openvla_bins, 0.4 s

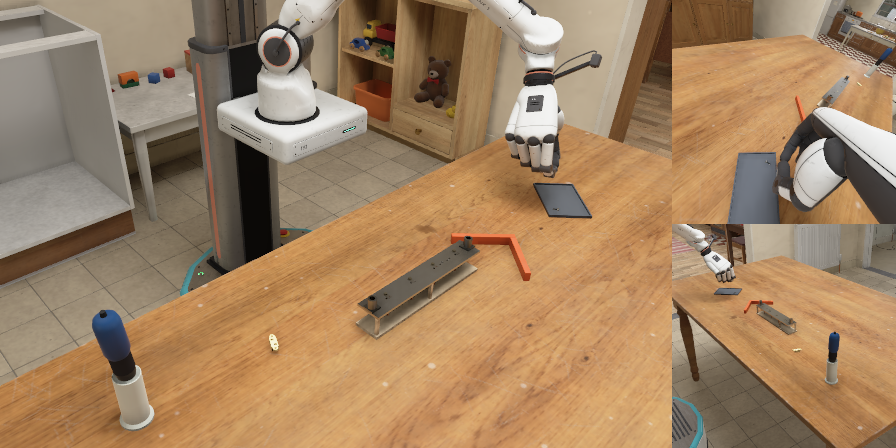R 485 -115 1345, 31 81 50, -45 59 -67, 0, tips 25 55 154, 26 75 156, 10 62 97, -14 58 86, -30 57 78. Base. Camera 717, 1 -84 -55

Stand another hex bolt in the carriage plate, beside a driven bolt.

98 136 96 155 97 121 0 128 128 128 128 128 128 128 128 128 128 128 128 128 128 128 128 128 128
